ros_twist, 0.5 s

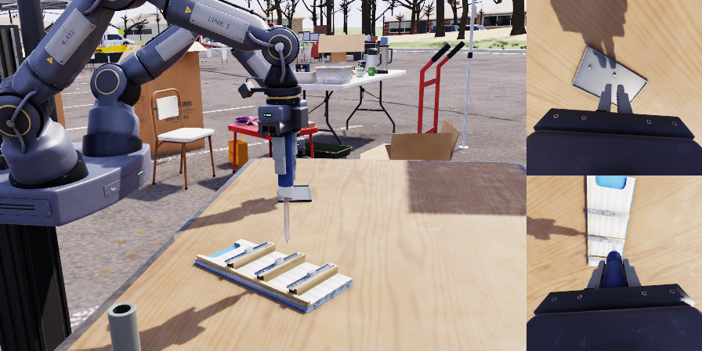R 603 -168 983, 1 -1 -100, 33 94 0, 30. L 523 341 818, 0 0 -100, -58 82 0, 9. Base. Camera 775 -1106 1231, -22 94 -27, 98 22 -4

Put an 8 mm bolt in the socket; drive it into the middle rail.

right_twist: {linear: {x: 0.007, y: -0.021, z: -0.039}, angular: {x: 0.00, y: 0.01, z: 0.03}}
right_gripper: {position: 0.000}
left_twist: {linear: {x: 0.000, y: -0.001, z: -0.001}, angular: {x: 0.00, y: 0.00, z: 0.00}}
left_gripper: {position: 0.009}
cmd_vel: {linear: {x: 0.000, y: 0.000}, angular: {z: 0.000}}
